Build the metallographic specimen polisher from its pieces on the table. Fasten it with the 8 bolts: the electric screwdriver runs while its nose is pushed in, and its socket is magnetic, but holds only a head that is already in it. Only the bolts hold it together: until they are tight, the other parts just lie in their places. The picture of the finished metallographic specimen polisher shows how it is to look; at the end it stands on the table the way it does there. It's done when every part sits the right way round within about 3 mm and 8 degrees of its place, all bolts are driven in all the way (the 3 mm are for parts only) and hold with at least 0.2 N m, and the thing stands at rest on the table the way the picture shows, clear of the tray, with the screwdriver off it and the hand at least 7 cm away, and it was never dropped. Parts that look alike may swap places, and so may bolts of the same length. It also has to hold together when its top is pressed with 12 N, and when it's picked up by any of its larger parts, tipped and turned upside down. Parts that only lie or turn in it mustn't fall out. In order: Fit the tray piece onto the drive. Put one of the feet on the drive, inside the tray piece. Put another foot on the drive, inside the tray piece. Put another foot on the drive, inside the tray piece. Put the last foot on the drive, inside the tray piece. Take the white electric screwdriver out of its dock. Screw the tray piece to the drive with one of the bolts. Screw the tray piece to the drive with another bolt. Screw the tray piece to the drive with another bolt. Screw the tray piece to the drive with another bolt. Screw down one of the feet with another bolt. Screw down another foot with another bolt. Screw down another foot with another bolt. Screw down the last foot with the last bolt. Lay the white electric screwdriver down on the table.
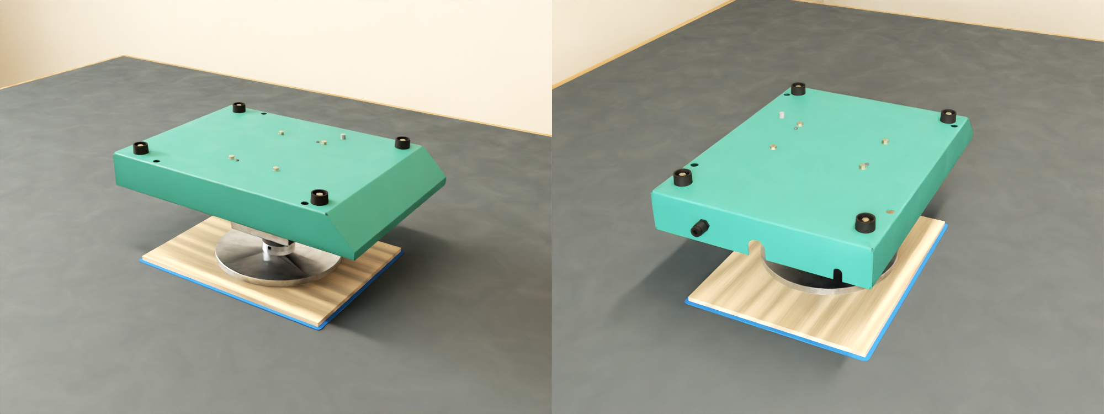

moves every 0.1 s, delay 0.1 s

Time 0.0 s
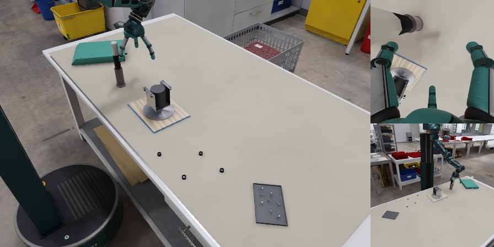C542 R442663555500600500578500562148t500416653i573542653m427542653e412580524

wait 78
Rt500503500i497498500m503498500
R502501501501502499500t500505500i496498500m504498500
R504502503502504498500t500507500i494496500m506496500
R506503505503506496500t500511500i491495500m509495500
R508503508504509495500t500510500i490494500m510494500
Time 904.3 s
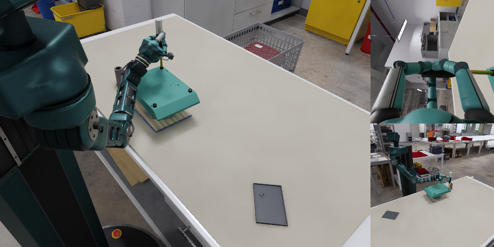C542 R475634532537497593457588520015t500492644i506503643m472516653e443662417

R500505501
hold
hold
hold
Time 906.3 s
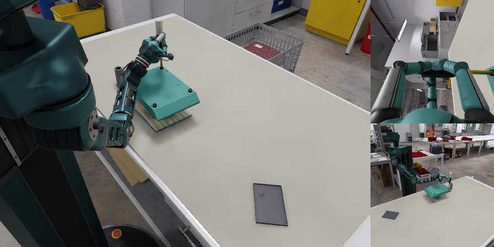C542 R476635532536497593457588520015t500492644i506503643m472516653e443662417

R500505500
hold
hold
hold
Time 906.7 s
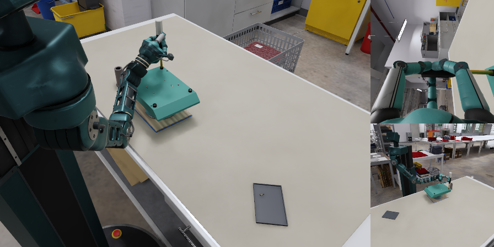C542 R475635532536497593457588520015t500492644i506503643m472516653e443662417

hold
R501505501
hold
R500505501
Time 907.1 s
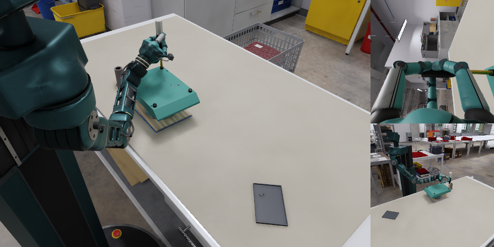C542 R476635532536497593457588520015t500492644i506503643m472516653e443662417

hold
R500505501
hold
hold
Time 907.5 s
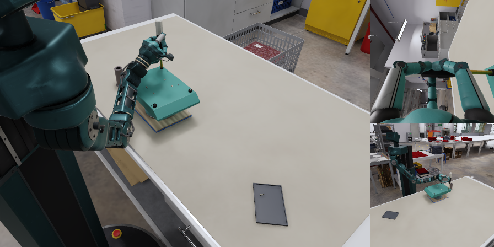C542 R476635532536497593457588520015t500492644i506503643m472516653e443662417

hold
hold
hold
R500505501
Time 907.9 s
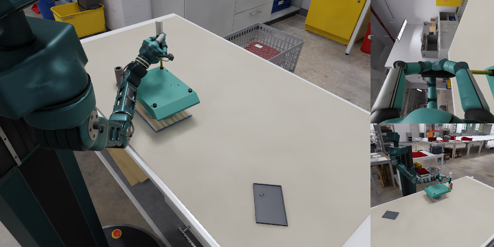C542 R476635532536497593457588520015t500492644i506503643m472516653e443662417

hold
hold
R500505500
R500505500t500505496i488493490
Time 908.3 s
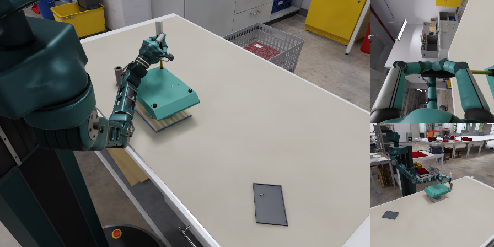C542 R475635532536497593457588519016t500491645i506504644m472516652e443662417

Ri488493491
Rt500505497
Ri487493491m539478476
Rt500507496i486492489m540477474
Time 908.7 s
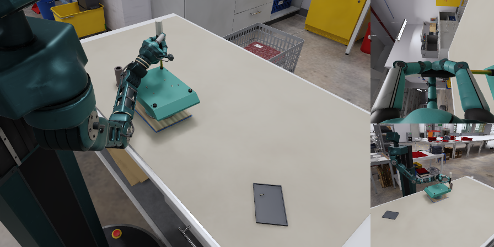C542 R475636532536497593457588520016t500491644i506504644m471517653e443662417

Rm540477475
Rt500506496i487492490
Rm539477475
hold
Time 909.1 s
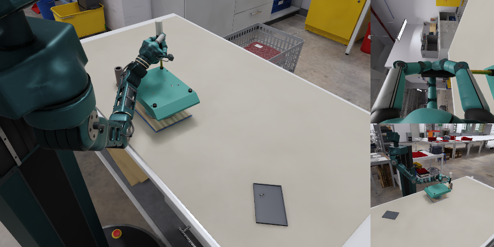C542 R475636532536497593457588520016t500491644i506504644m471517653e443662417

Rm539478476
hold
hold
hold
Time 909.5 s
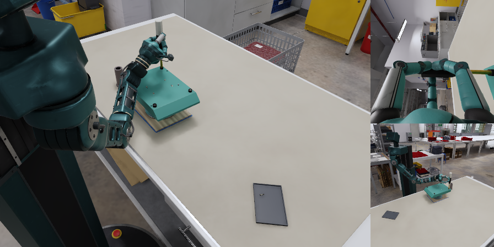C542 R475636532537497593457588520016t500491644i506504644m471517653e443662417

Rt500505497
hold
hold
hold
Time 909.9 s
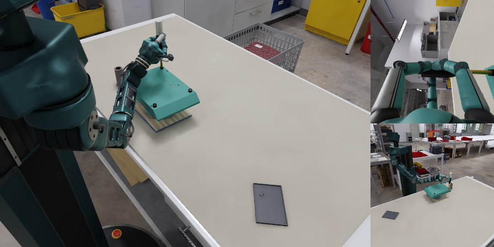C542 R475636532537497593457588520016t500491644i506504644m471517653e443662417

hold
hold
hold
hold
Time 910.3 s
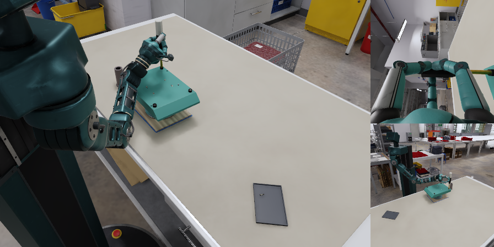C542 R475636532537497593457588520016t500491644i506504644m471517653e443662417

hold
hold
hold
hold
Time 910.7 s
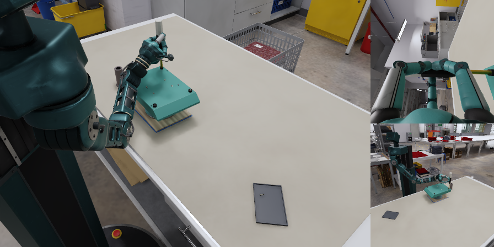C542 R475636532537497593457588520016t500491644i506504644m471517653e443662417

hold
hold
hold
hold
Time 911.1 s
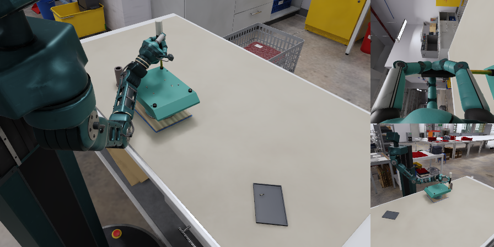C542 R475636532537497593457588520016t500491644i506504644m471517653e443662417

hold
hold
hold
hold
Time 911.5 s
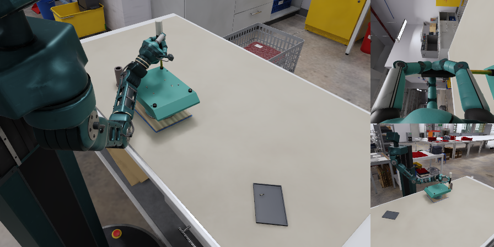C542 R475636532537497593457588520016t500491644i506504644m471517653e443662417

hold
hold
hold
hold
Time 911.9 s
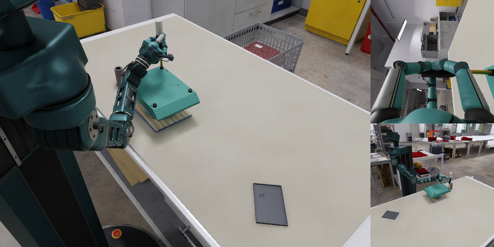C542 R475636532537497593457588520016t500491644i506504644m471517653e443662417

hold
hold
hold
hold
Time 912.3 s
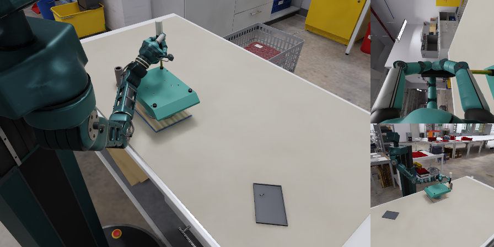C542 R475636532537497593457588520016t500491644i506504644m471517653e443662417

hold
hold
hold
hold
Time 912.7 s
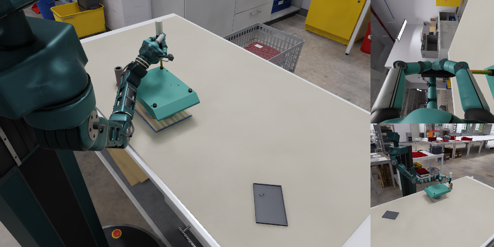C542 R475636532537497593457588520016t500491644i506504644m471517653e443662417

hold
hold
hold
hold
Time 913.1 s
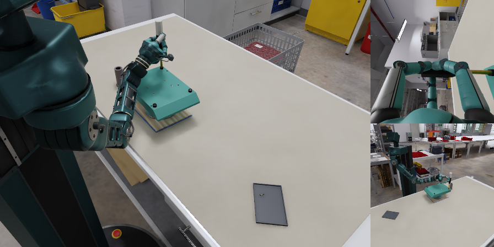C542 R475636532537497593457588520016t500491644i506504644m471517653e443662417

hold
hold
hold
hold
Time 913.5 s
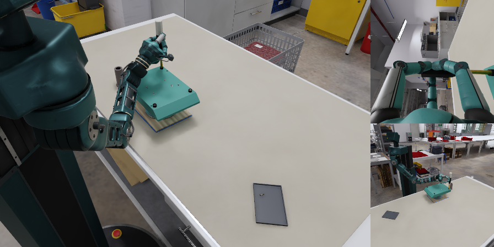C542 R475636532537497593457588520016t500491644i506504644m471517653e443662417

hold
hold
hold
hold
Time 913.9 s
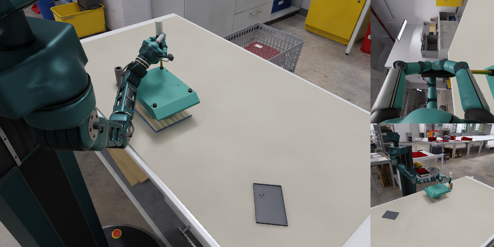C542 R475636532537497593457588520016t500491644i506504644m471517653e443662417

hold
hold
hold
hold
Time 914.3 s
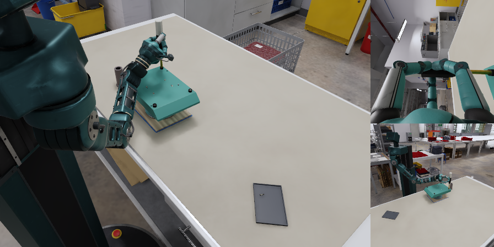C542 R475636532537497593457588520016t500491644i506504644m471517653e443662417

hold
hold
hold
hold
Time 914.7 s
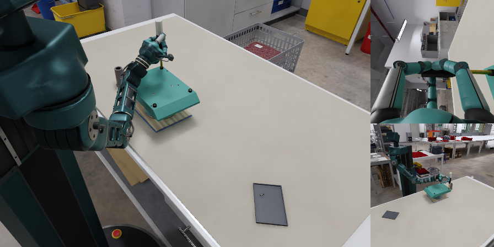C542 R475636532537497593457588520016t500491644i506504644m471517653e443662417

hold
hold
hold
hold
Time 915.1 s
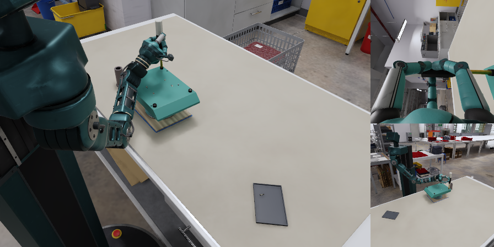C542 R475636532537497593457588520016t500491644i506504644m471517653e443662417

hold
hold
hold
hold
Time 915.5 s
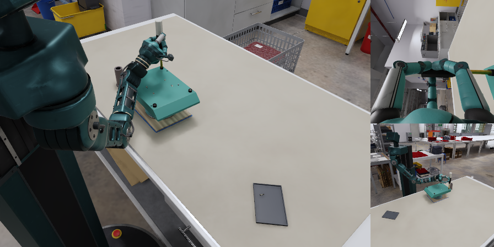C542 R475636532537497593457588520016t500491644i506504644m471517653e443662417

hold
hold
hold
hold
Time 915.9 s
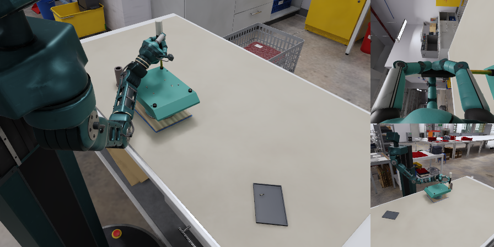C542 R475636532537497593457588520016t500491644i506504644m471517653e443662417

hold
hold
hold
hold
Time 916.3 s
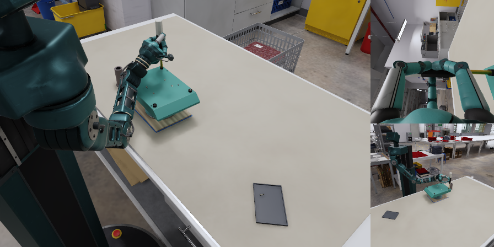C542 R475636532537497593457588520016t500491644i506504644m471517653e443662417

hold
hold
hold
hold
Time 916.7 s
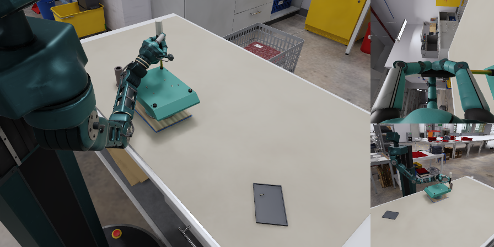C542 R475636532537497593457588520016t500491644i506504644m471517653e443662417

hold
hold
hold
hold
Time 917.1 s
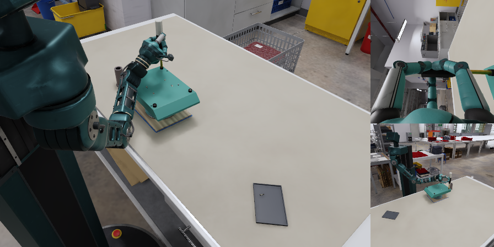C542 R475636532537497593457588520016t500491644i506504644m471517653e443662417

hold
hold
hold
hold
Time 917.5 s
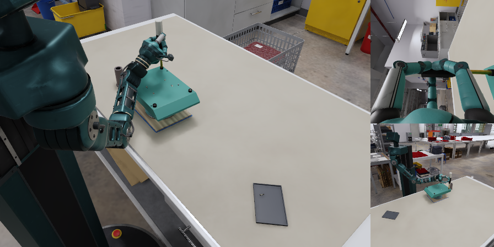C542 R475636532537497593457588520016t500491644i506504644m471517653e443662417

hold
hold
hold
hold
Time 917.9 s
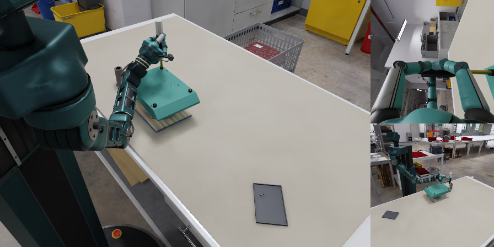C542 R475636532537497593457588520016t500491644i506504644m471517653e443662417

hold
hold
hold
hold
